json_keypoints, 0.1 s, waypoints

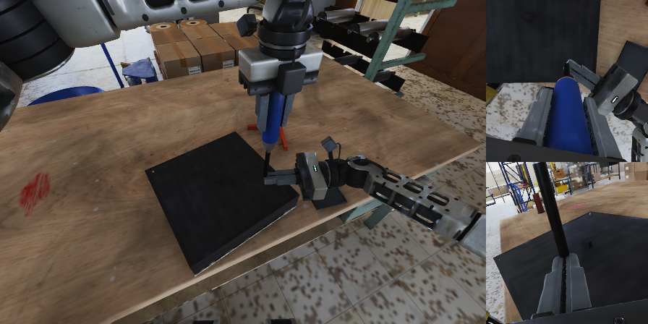R 419 -69 877, 0 99 -11, 100 -1 -1, 2. L 421 -58 1047, 0 0 -100, 34 -94 0, 31. Base. Head -1 48. Camera 119 -1 1275, 67 -1 -75, -1 -100 0
{"right": {"points": [418.4, -188.1, 890.7, 408.1, -68.8, 877.5, 429.9, -68.9, 877.4]}, "left": {"points": [421.8, -58.5, 1166.7, 430.1, -82.4, 1046.6, 412.7, -34.2, 1046.8]}, "base": [0.0, 0.0, 0.000], "head": [-0.014, 0.842]}

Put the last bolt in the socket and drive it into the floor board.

{"right": {"points": [419.5, -187.4, 892.6, 409.4, -68.0, 880.6, 429.4, -68.0, 880.4]}, "left": {"points": [422.1, -58.4, 1170.2, 425.0, -67.6, 1050.2, 418.1, -48.3, 1050.3]}, "head": [-0.027, 0.843]}
